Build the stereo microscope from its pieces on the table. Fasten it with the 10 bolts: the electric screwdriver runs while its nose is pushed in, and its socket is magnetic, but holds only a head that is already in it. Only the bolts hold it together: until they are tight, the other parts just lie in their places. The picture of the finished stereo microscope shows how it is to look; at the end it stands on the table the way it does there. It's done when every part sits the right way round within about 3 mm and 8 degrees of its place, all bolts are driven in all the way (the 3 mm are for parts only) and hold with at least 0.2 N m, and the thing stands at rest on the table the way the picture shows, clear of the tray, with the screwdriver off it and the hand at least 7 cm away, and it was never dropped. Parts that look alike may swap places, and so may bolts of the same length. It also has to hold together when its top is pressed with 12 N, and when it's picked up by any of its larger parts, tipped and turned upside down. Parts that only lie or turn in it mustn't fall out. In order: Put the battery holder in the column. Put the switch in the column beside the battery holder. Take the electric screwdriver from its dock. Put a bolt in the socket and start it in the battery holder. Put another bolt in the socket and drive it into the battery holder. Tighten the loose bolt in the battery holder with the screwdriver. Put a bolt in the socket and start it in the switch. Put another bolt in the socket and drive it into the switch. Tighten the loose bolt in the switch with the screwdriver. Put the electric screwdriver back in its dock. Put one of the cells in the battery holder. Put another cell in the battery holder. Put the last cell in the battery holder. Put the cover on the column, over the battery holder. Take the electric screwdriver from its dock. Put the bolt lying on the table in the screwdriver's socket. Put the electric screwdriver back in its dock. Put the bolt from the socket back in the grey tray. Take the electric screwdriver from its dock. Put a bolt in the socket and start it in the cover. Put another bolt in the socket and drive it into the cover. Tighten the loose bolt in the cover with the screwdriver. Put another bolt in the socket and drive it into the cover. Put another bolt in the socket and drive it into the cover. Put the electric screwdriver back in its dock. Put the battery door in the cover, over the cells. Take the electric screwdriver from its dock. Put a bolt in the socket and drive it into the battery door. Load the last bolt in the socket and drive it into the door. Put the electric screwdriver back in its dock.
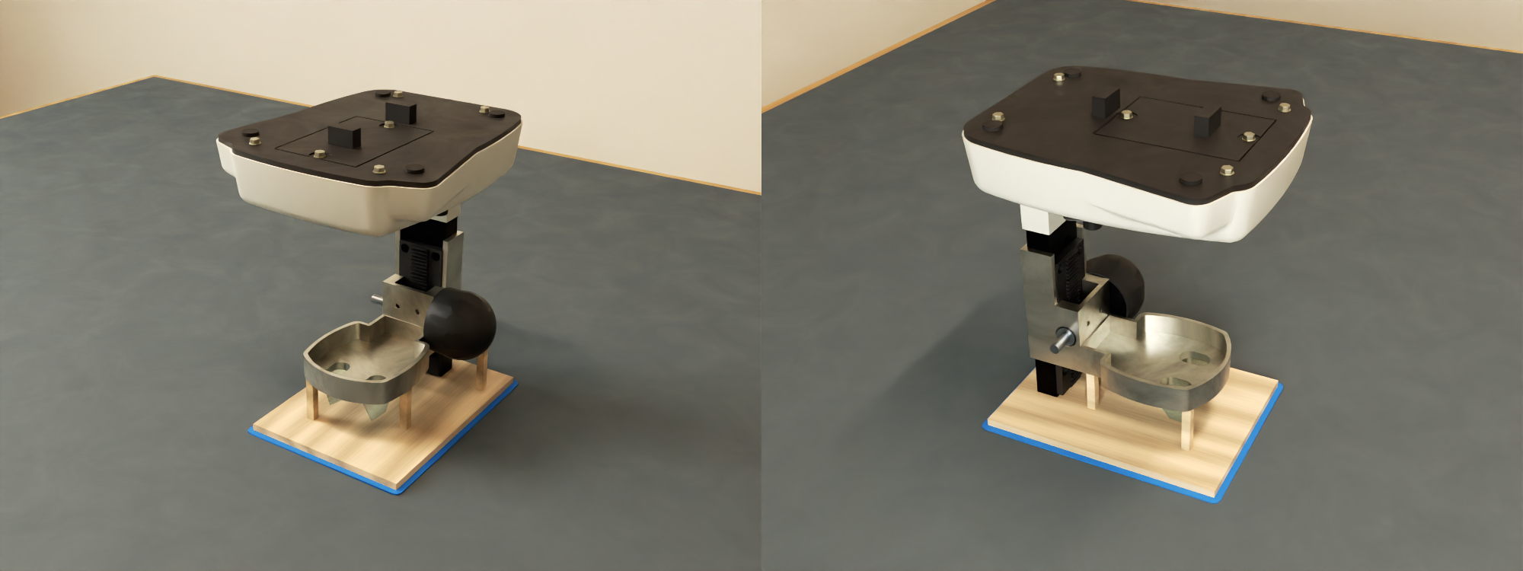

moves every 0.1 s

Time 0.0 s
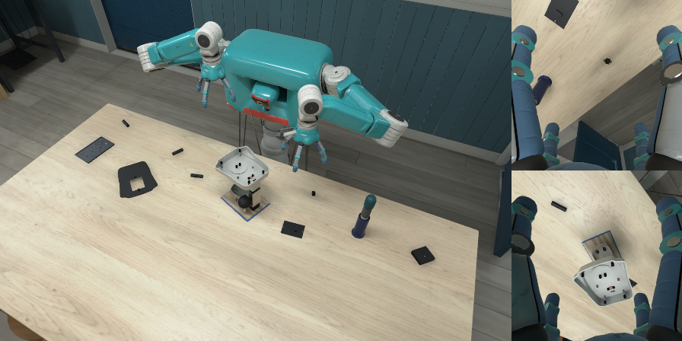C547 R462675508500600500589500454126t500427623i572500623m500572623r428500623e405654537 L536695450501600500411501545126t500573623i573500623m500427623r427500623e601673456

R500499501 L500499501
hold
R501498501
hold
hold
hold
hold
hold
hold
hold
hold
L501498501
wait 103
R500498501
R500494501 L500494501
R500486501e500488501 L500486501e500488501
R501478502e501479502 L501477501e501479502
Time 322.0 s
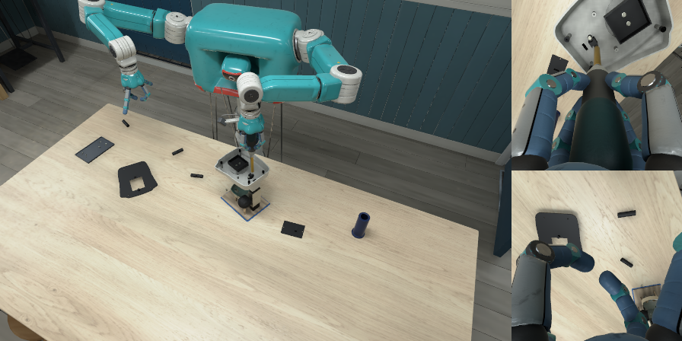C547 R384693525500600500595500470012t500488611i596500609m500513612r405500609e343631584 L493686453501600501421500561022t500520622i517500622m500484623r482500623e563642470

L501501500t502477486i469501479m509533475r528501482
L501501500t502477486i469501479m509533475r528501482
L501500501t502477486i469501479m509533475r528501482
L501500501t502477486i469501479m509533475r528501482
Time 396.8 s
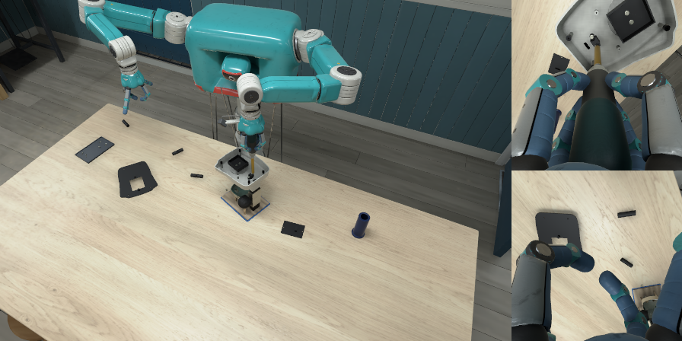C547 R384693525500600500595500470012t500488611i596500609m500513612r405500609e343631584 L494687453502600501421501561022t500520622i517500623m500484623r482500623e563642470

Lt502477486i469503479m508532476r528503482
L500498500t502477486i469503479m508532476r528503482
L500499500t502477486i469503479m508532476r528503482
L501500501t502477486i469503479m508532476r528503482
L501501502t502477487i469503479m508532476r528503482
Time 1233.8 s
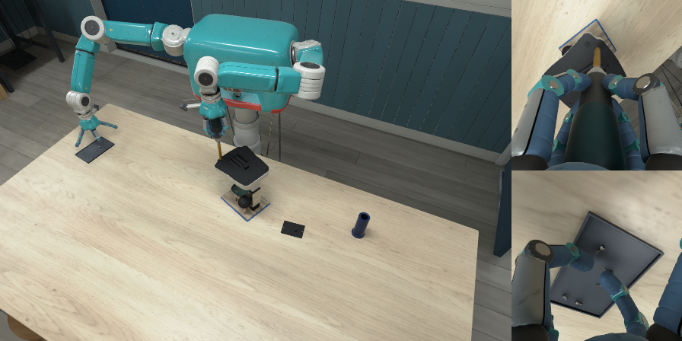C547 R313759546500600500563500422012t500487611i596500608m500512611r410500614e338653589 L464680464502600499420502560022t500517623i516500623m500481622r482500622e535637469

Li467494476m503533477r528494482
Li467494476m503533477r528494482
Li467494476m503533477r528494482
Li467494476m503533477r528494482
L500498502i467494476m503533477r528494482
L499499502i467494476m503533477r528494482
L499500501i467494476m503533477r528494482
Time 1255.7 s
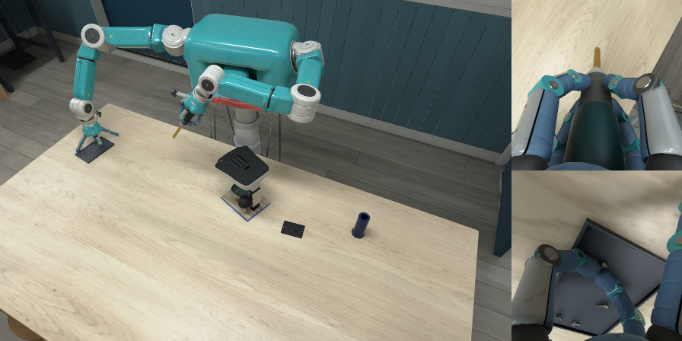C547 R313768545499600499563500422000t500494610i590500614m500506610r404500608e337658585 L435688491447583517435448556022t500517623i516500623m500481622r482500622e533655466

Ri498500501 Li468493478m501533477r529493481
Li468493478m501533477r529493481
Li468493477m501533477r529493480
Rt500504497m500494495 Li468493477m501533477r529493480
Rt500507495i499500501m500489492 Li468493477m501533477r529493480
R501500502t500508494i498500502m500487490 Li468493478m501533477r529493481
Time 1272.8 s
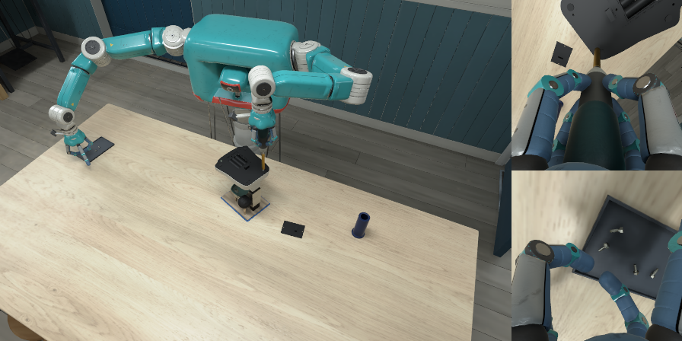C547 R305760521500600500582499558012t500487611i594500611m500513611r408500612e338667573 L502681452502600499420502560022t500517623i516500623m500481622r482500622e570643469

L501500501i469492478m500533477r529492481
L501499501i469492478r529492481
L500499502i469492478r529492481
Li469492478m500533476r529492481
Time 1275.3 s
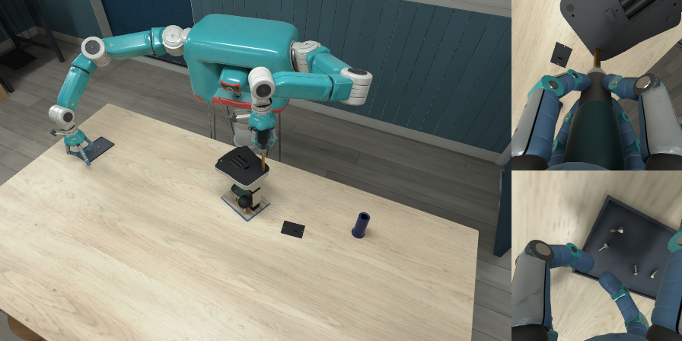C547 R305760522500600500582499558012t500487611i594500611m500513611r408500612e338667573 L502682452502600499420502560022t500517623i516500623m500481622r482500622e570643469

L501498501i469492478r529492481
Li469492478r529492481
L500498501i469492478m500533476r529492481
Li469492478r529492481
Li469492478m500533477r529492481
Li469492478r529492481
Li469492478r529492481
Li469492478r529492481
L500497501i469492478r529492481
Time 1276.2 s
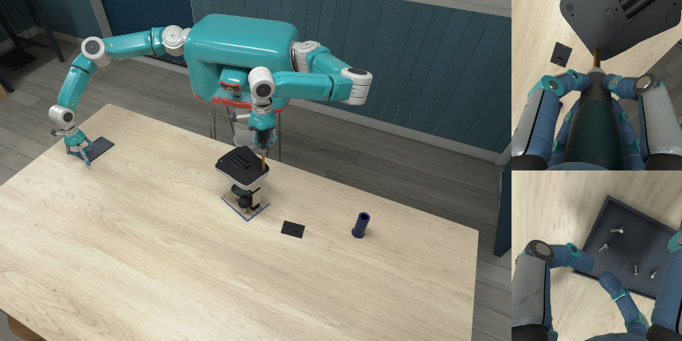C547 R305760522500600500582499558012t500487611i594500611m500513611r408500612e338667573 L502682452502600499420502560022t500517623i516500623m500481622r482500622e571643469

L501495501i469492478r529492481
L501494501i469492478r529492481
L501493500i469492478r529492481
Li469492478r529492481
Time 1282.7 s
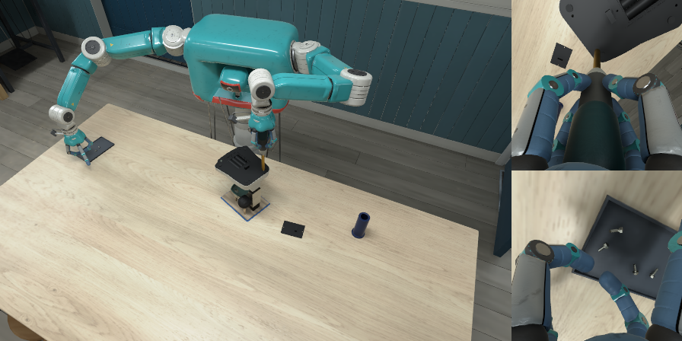C547 R305760522500600500582499558012t500487611i594500611m500513611r408500612e338667573 L502683452502600499420502560022t500517623i516500623m500481622r482500622e571644469

L501504501i469492479r529492482
Li469492479r529492482
Li469492479m500532478r529492482
Li469492479r529492482
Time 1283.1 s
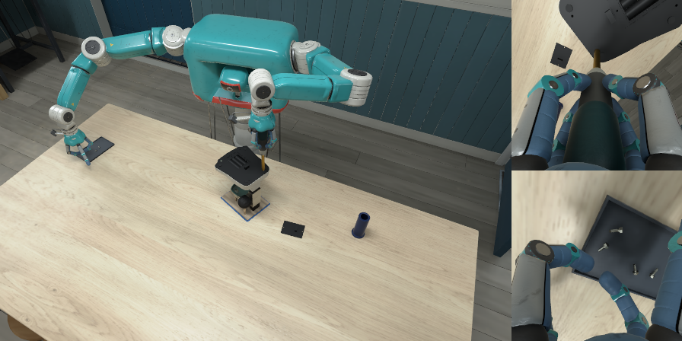C547 R305760522500600500582499558012t500487611i594500611m500513611r408500612e338667573 L502684452502600499420502560022t500517623i516500623m500481622r482500622e571644469

L501504500i469492479r529492482
Li469492478m500533477r529492481
Li469492479r529492482
Li469492479r529492482
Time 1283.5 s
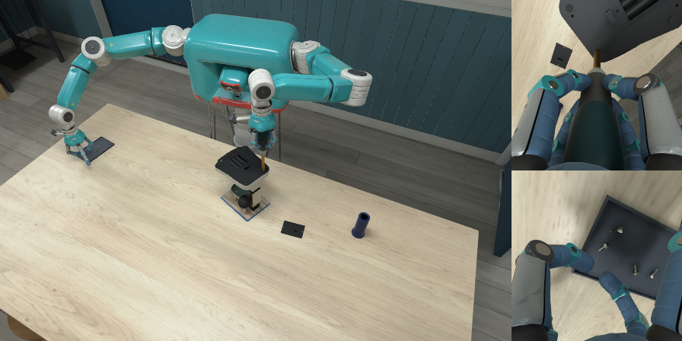C547 R305760522500600500582499558012t500487611i594500611m500513611r408500612e338667573 L502684452501600499420502560022t500517623i516500623m500481622r482500622e571644469

Li469492479m500532478r529492482
L500504501i469492479r529492482
Li469492479r529492482
L501504500i469492479r529492482
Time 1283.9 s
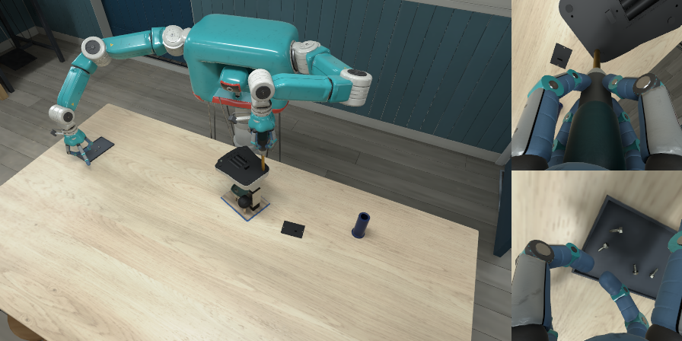C547 R305760522500600500582500558012t500487611i594500611m500513611r408500612e338667573 L502684452502600499420502560022t500517623i516500623m500481622r482500622e570644469

L501504500i469492479r529492482
Li469492479r529492482
Li469492479r529492482
Li469492479r529492482
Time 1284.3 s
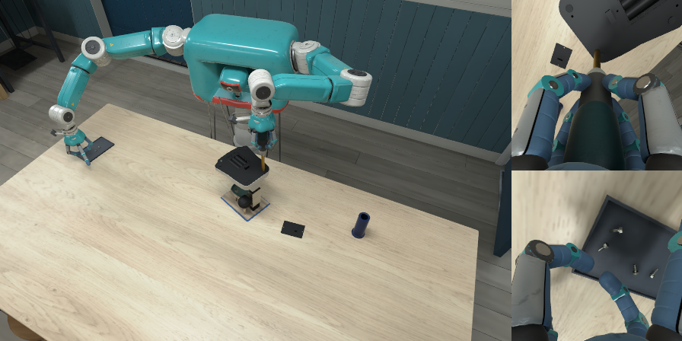C547 R305760522500600500582500558012t500487611i594500611m500513611r408500612e338667573 L502684452502600499420502560022t500517623i516500623m500481622r482500622e571644469

Li469492479r529492482
L501504500i469492479r529492482
Li469492479r529492482
L501504501i469492479r529492482
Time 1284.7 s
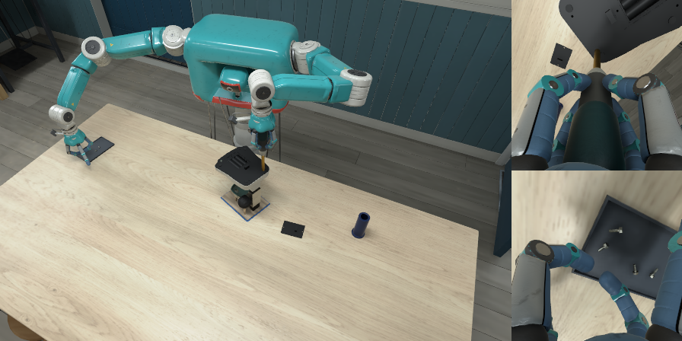C547 R305760522500600500582500558012t500487611i594500611m500513611r408500612e338667573 L502684452502600499420502560022t500517623i516500623m500481622r482500622e571644469

Li469492479r529492482
Li469492479r529492482
L501504500i469492479r529492482
Li469492479r529492482
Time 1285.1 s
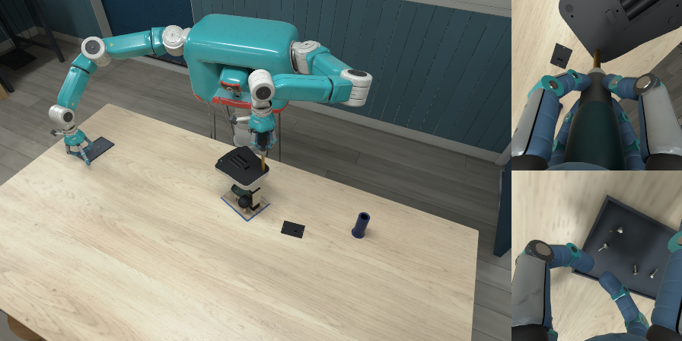C547 R305760522500600500582500558012t500487611i594500611m500513611r408500612e338667573 L502684452501600499420502560022t500517623i516500623m500481622r482500622e571644469

Li469492479r529492482
Li469492479r529492482
L500504500i469492478m500533477r529492482
Li469492478r529492482
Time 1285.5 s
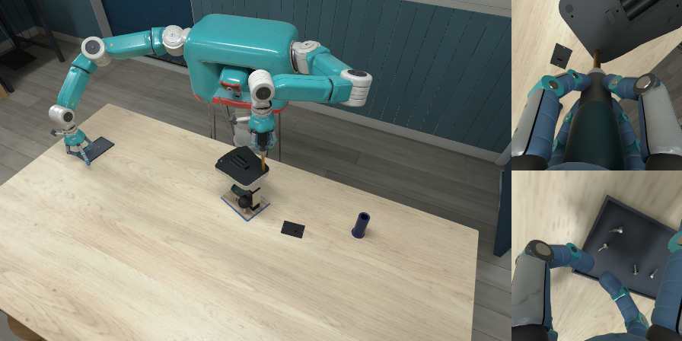C547 R305760522500600500582500558012t500487611i594500611m500513611r408500612e338667573 L502684452502600499420502560022t500517623i516500623m500481622r482500622e571645469

L501504501i469492479m500532478r529492482
R500499500 Li469492479r529492482
Li469492479r529492482
Li469492479r529492482
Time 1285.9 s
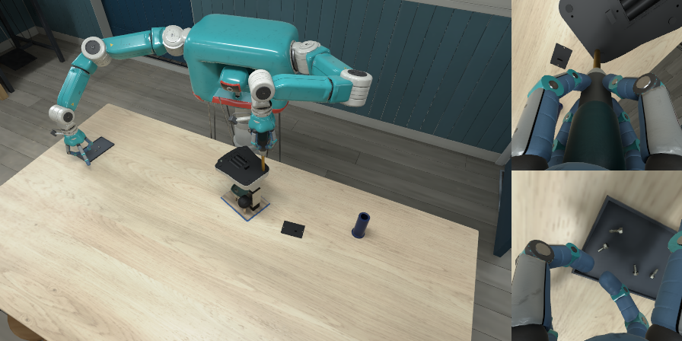C547 R305760522500600500582500558012t500487611i594500611m500513611r408500612e338667573 L502684452501600499420502560022t500517623i516500623m500481622r482500622e571645469

Li469492479r529492482
Li469492479r529492482
Li469492479r529492482
Li469492479r529492482
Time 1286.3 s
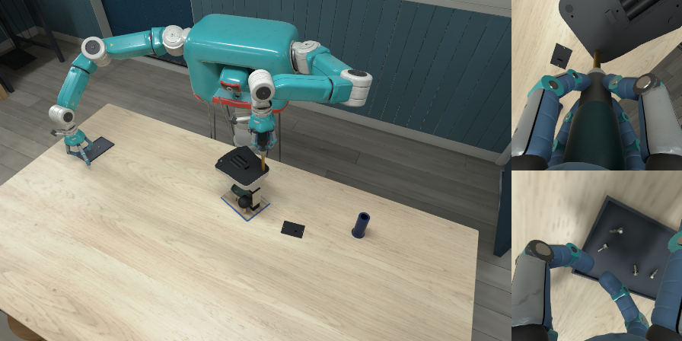C547 R305760522500600500582499558012t500487611i594500611m500513611r408500612e338667573 L502684452501600499420502560022t500517623i516500623m500481622r482500622e571645469

Li469492479r529492482
Li469492479r529492482
Li469492479r529492482
Li469492479r529492482
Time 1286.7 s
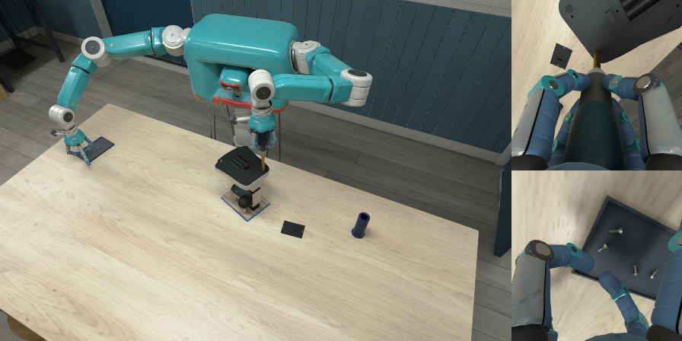C547 R305760522500600500582499558012t500487611i594500611m500513611r408500612e338667573 L502684452501600499420502560022t500517623i516500623m500481622r482500622e571645469

Li469492479r529492482
Li469492479r529492482
L501503500i469492479r529492482
L501499499i469492479r529492482
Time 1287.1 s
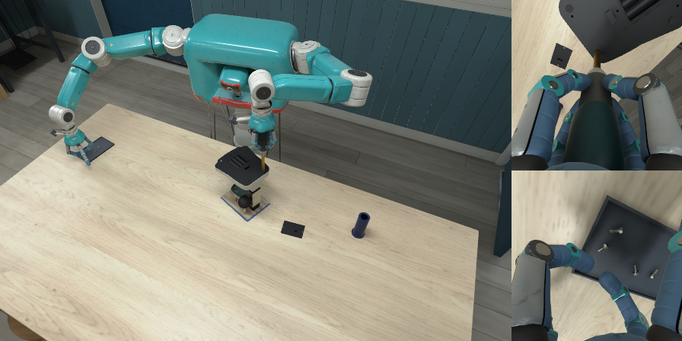C547 R305760522500600500582499558012t500487611i594500611m500513611r408500612e338667573 L502684452501600499420502560022t500517623i516500623m500481622r482500622e571645469

L501495500i469492479r529492482
L501492500i469492478m500533477r529492482
L499487501i469492478r529492482
L495480502i469492478r529492481e494488501
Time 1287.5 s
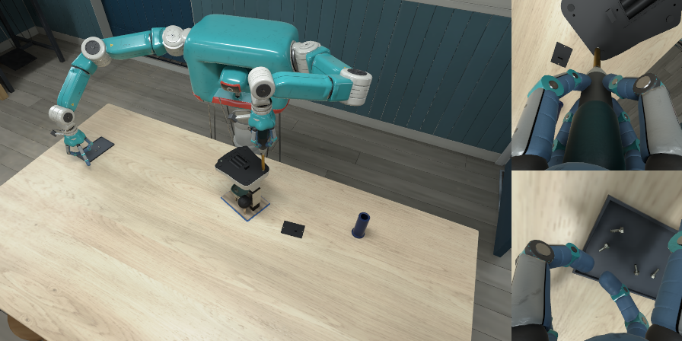C547 R305760521500600500582499558012t500487611i594500611m500513611r408500612e338667573 L502682452502600500420501560022t500517623i516500623m500481622r482500622e570643469

L484482507i469492478r529492481e486482501
L471489512i469492478r529492481
L461495514i469492478r529492481
L458498515i469492478r529492481
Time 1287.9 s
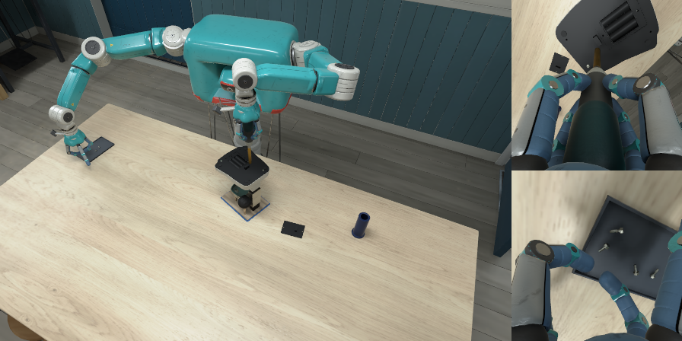C547 R305760521500600500582499558012t500487611i594500611m500513611r408500612e338667573 L488677456502600500420502560022t500517623i516500623m500481622r482500622e560638468

L458498515i469492478r529492481
L458497515i469492478r529492481
L459498515i469492478r529492481
L462499514i469492478r529492481
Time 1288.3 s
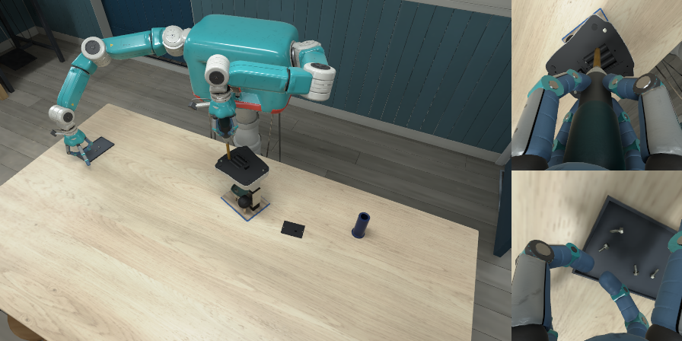C547 R305760521500600500582499558012t500487611i594500611m500513611r408500612e338667573 L470678462502600500420502560022t500517623i516500623m500481622r482500622e542637468

L473502510i469492478r529492481
L488506505i469492478r529492481e490500501
L498505502i469492478r529492481
Li469492478r529492482
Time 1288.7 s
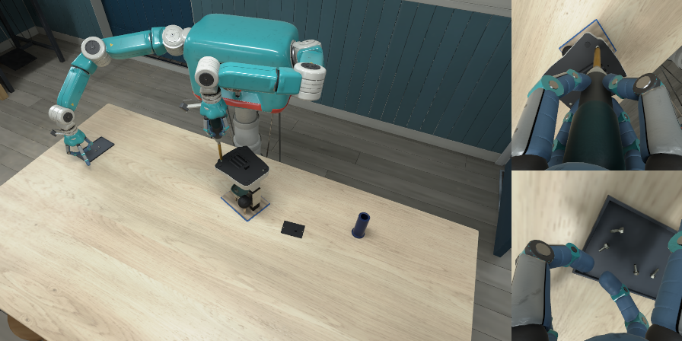C547 R305760521500600500582499558012t500487611i594500611m500513611r408500612e338667573 L465680464502600499420502560022t500517623i516500623m500481622r482500622e536638468

Li469492478r529492481
Li469492478r529492481
Li469492478r529492481
Li469492478r529492481
Li469492478r529492481
Li469492478r529492481
Li469492478r529492481
Li469492478r529492481
Li469492478r529492481
Li469492478r529492481
Li469492478r529492481
Li469492478r529492481
Li469492478r529492481
Li469492478r529492481
Li469492478r529492481
Li469492478r529492481
L500498501i469492478r529492481
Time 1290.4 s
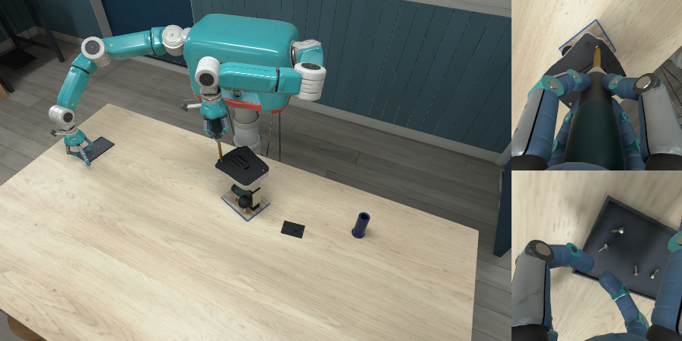C547 R305760521500600500582499558012t500487611i594500611m500513611r408500612e338667573 L465680464502600499420502560022t500517623i516500623m500481622r482500622e536638468

L499500502i469492478r529492481
L499501502499500501500i469492478r529492481
L499501501i469492478r529492481
L500501501i469492478r529492481
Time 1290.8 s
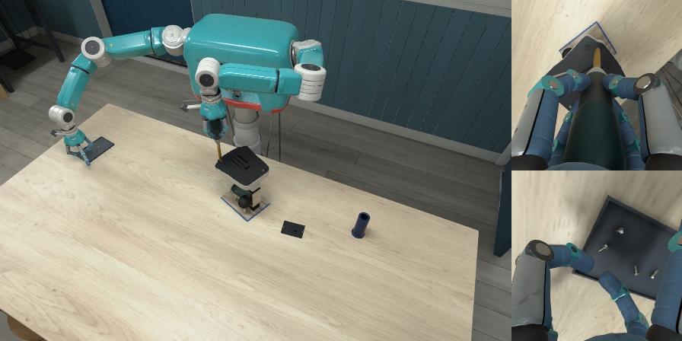C547 R305760521500600500582499558012t500487611i594500611m500513611r408500612e338667573 L464681464501600499420501560022t500517623i516500623m500481622r482500622e536638468

Li469492478r529492481
L501499501i469492478r529492481
L501499501i469492478m499532478r529492482
Li469492478r529492482
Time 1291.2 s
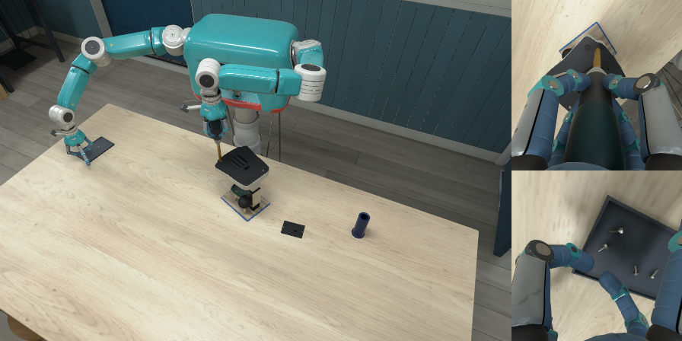C547 R305760522500600500582499558012t500487611i594500611m500513611r408500612e338667573 L464682464501600499420501560022t500517623i516500623m500481622r482500622e536639468

Li469492478m499533477r529492482
Li469492478r529492482
Li469492478r529492481
L501501501i469492478r529492482
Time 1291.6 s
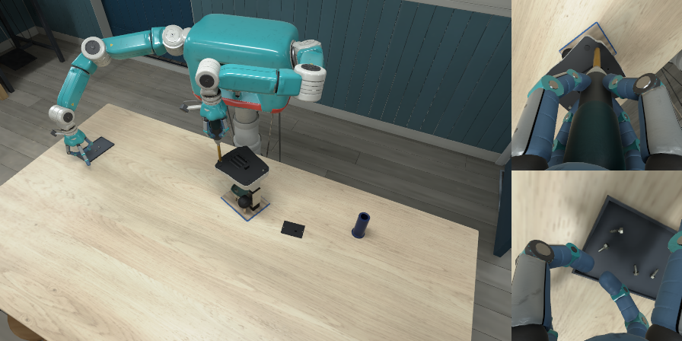C547 R305760522500600500582499558012t500487611i594500611m500513611r408500612e338667573 L464682464501600499420501560022t500517623i516500623m500481622r482500622e536639468

L500502501i469492478r529492482
L500502501i469492478m499532478r529492482
L501503501i469492478r529492482
Li469492478r529492482
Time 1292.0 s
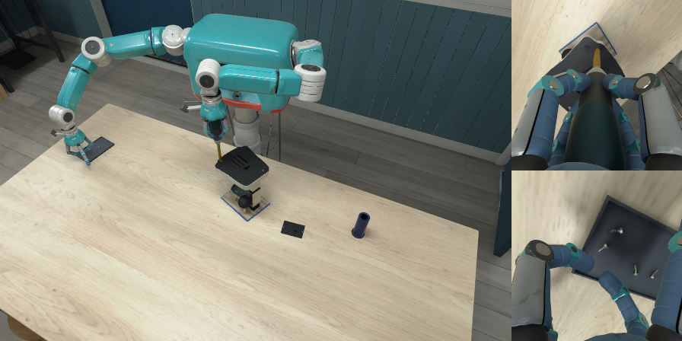C547 R305760522500600500582499558012t500487611i594500611m500513611r408500612e338667573 L464683464501600498420501560022t500517623i516500623m500481622r482500622e536639468

L501503500i469492478r529492482
L500503500i469492478m499533477r529492482
Li469492478m499532478r529492482
Li469492478r529492482
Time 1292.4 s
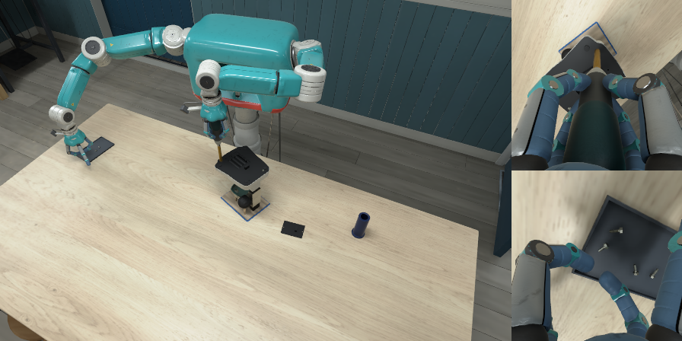C547 R305760522500600500582499558012t500487611i594500611m500513611r408500612e338667573 L464683464501600499420502560022t500517623i516500623m500481622r482500622e536639468

L500503501i469492478r529492482
Li469492478r529492482
Li469492478r529492482
L500503500i469492478r529492482
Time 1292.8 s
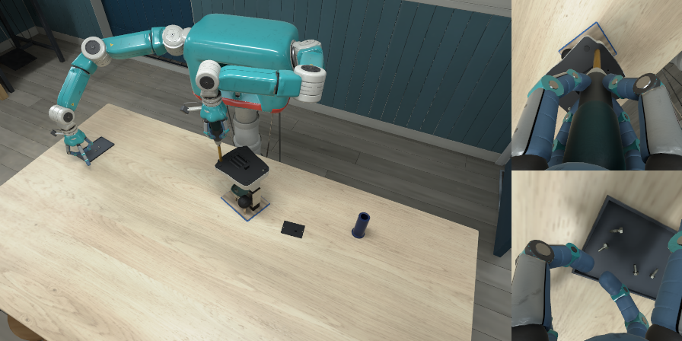C547 R305760522500600500582499558012t500487611i594500611m500513611r408500612e338667573 L464683464501600498420502560022t500517623i516500623m500481622r482500622e536639468

Li469492478r529492482
L500504501i469492478r529492482
Li469492478m499532478r529492482
Li469492478m499532478r529492482
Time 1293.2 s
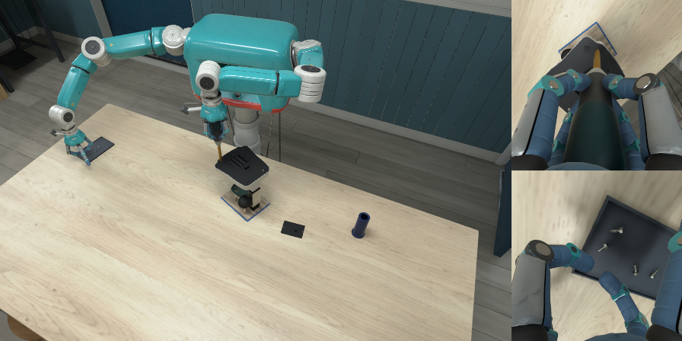C547 R305760522500600500582500558012t500487611i594500611m500513611r408500612e338667573 L464684464501600498420502560022t500517623i516500623m500481622r482500622e536640468

Li469492478m499532478r529492482
L500503500i469492478m499532478r529492482
L500504500i469492478m499532478r529492482
Li469492478m499532478r529492482
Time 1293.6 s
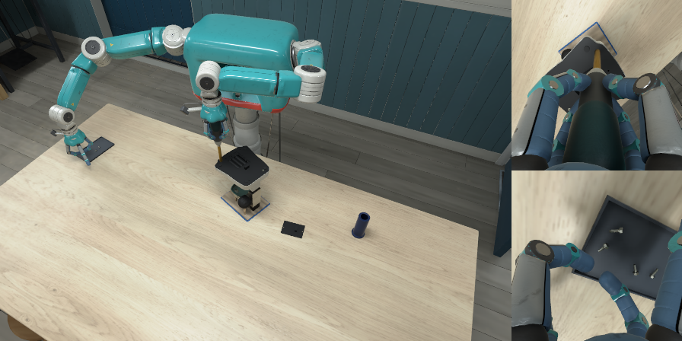C547 R305760522500600500582500558012t500487611i594500611m500513611r408500612e338667573 L464684464501600498420502560022t500517623i516500623m500481622r482500622e536640468

Li469492478m499532478r529492482
Li469492478m499532478r529492482
Li469492478m499532478r529492482
L500504501i469492478m499532478r529492482
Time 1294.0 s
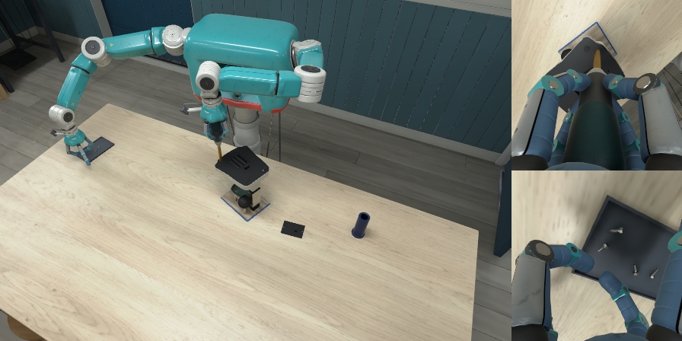C547 R305760522500600500582500558012t500487611i594500611m500513611r408500612e338667573 L464684464501600498420502560022t500517623i516500623m500481622r482500622e536640468

Li469492478m499532478r529492482
Li469492478m499532478r529492482
Li469492478m499532478r529492482
Li469492478m499532478r529492482
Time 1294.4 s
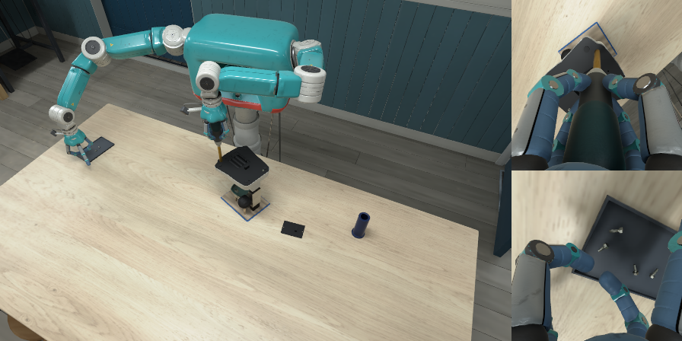C547 R305760522500600500582500558012t500487611i594500611m500513611r408500612e338667573 L464684464501600498420502560022t500517623i516500623m500481622r482500622e536640468

Li469492478m499532478r529492482
L500504500i469492478m499532478r529492482
Li469492478m499532478r529492482
Li469492478m499532478r529492482
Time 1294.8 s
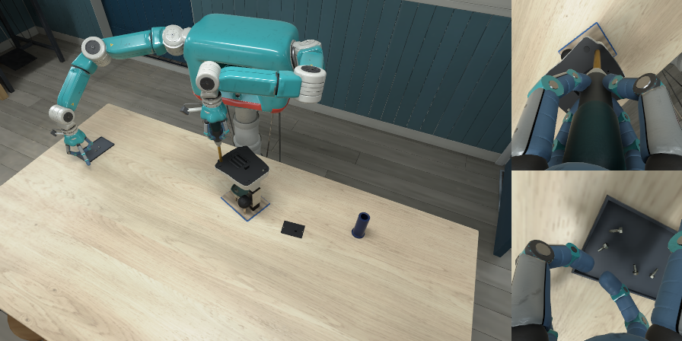C547 R305760522500600500582500558012t500487611i594500611m500513611r408500612e338667573 L464684464501600498420502560022t500517623i516500623m500481622r482500622e536640468

Li469492478m499532478r529492482
Li469492478m499532478r529492482
Li469492478m499532478r529492482
Li469492478m499532478r529492482
Li469492478m499532478r529492482
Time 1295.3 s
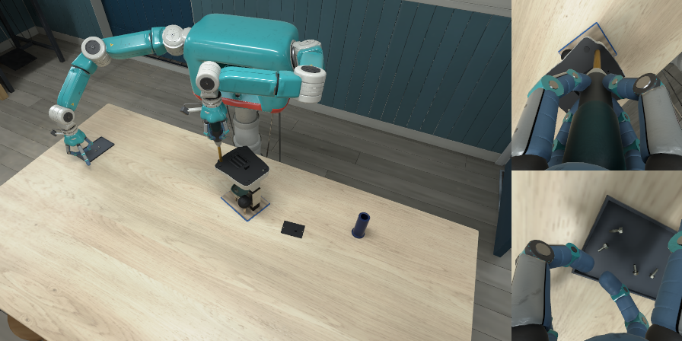C547 R305760522500600500582500558012t500487611i594500611m500513611r408500612e338667573 L464684464501600498420502560022t500517623i516500623m500481622r482500622e536640468

Li469492478m499532478r529492482e498516497
Li469492478m499532478r529492482
Li469492478m499532478r529492482
Li469492478m499532478r529492482
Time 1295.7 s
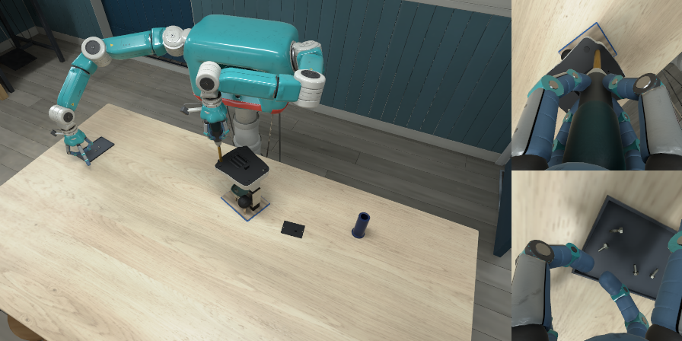C547 R305760522500600500582500558012t500487611i594500611m500513611r408500612e338668573 L464684464501600498420502560022t500517623i516500623m500481622r482500622e536643467

Li469492478m499532478r529492482
Li469492478m499532478r529492482
Li469492478m499532478r529492482
Li469492478m499532478r529492482
Li469492478m499532478r529492482
Li469492478m499532478r529492482
Li469492478m499532478r529492482
Li469492478m499532478r529492482
Li469492478m499532478r529492482
Li469492478m499532478r529492482
Li469492478m499532478r529492482
Li469492478m499532478r529492482
Li469492478m499532478r529492482
Li469492478m499532478r529492482
Li469492478m499532478r529492482
Li469492478m499532478r529492482
Li469492478m499532478r529492482
Li469492478m499532478r529492482
Li469492478m499532478r529492482
Li469492478m499532478r529492482
Li469492478m499532478r529492482
Li469492478m499532478r529492482
Li469492478m499532478r529492482
Li469492478m499532478r529492482
Li469492478m499532478r529492482
Li469492478m499532478r529492482
Li469492478m499532478r529492482
Li469492478m499532478r529492482
Li469492478m499532478r529492482
Li469492478m499532478r529492482
Li469492478m499532478r529492482
Li469492478m499532478r529492482
Li469492478m499532478r529492482
R500500500 L501503501i469492478m499532478r529492482
R501504501500499500500 L500500501i469492478m499532478r529492482
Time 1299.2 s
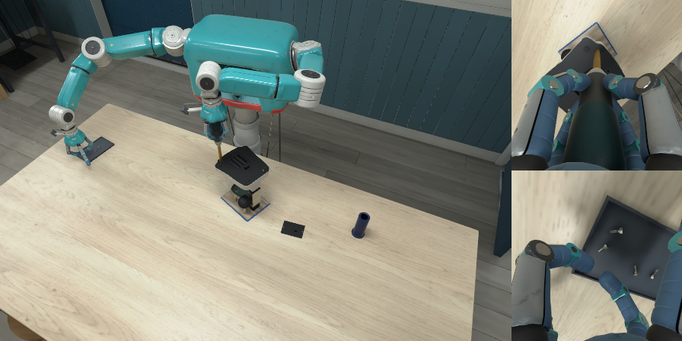C547 R305760522500600500582500558012t500487611i594500611m500513611r408500612e338668573 L464684464501600498420502560022t500517623i516500623m500481622r482500622e536643467

R501509502 L499495501i469492478m499532478r529492482
R500512503500499500500 L498487504501500501500i469492478m499532478r529492482
R500513503500498500500 L493484510502500505500i469492478m499532478r529492482
R501510502 L482487520503500512500i469492478m499532478r529492481
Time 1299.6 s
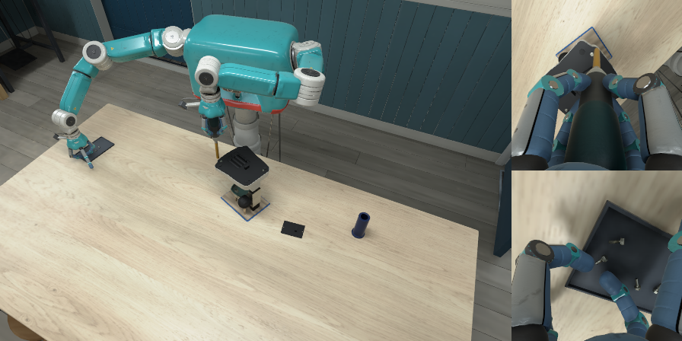C547 R305766522501600501580499559012t500487611i594500611m500513611r408500612e338671572 L463681466498600500420498560022t500517623i516500623m500481622r482500622e535642467

R501506502 L472498528505500517500i469492478m499532477r529492481
R501504501 L466507531507500520500i469492478m499533477r529492481
R502504501 L465512531507500521500i469492478r529492481
Rt500499502 L466514533507500521500i469492478m499532478r529492481
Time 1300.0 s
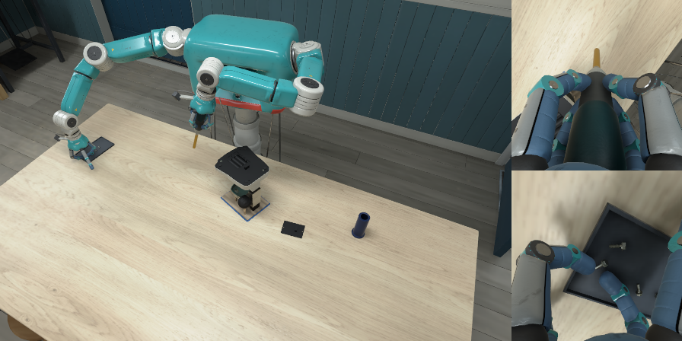C547 R305767522500600500580500560011t500489609i594500611m500513611r408500612e339672571 L448683478471595508425471559022t500517623i516500623m500481622r482500622e534649466

Rt500498503 L469513533506500520500i469492478m499532478r529492481
Rt500497504 L473510529505500518500i469492478m499532478r529492481
L480506522504500513500i469492478m499532478r529492481
Rt500497504i503500497 L489502512502500507500i469492478m499532478r529492481
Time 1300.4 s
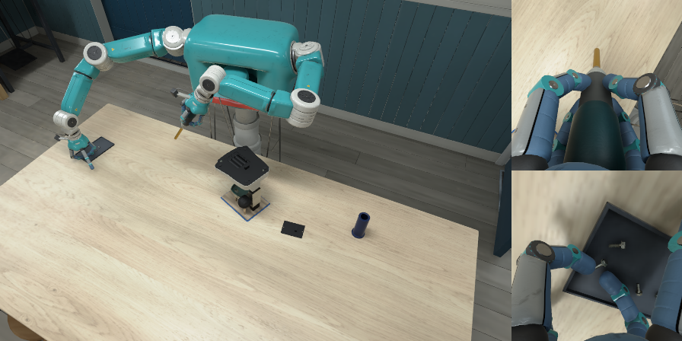C547 R305767522500600500580500560011t500489609i594500611m500513611r408500612e339672572 L436689490448584515435449556022t500517623i516500623m500481622r482500622e533660465

Rt500496504 Li469492478m499532478r529492481
Rt500496505i502500498 Li469492478m499532478r529492481
Li469492478m499532478r529492481
Rt500495505 Li469492478m499532478r529492481
Rt500495505 Li469492478m499532478r529492481
Ri502500498 Li469492478m499532478r529492481
Rt500494505 Li469492478m499532478r529492481
Li469492478m499532478r529492481
Rt500494505i502500498 Li469492478m499532478r529492481
Rt500493506 Li469492478m499532478r529492481
Ri502500498 Li469492478m499532478r529492481
Ri504500496 Li469492478m499532478r529492481
Rt500493506 Li469492478m499532478r529492481
